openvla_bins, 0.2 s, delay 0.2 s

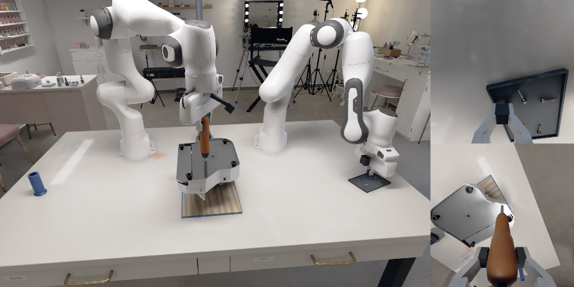R -36 -61 809, 3 88 47, -44 43 -79, 35. L 689 125 1173, 1 88 47, 17 46 -87, 0. Camera 695, -2 -88 -47

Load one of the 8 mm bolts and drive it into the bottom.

128 128 128 128 128 128 79 128 129 126 128 128 128 0
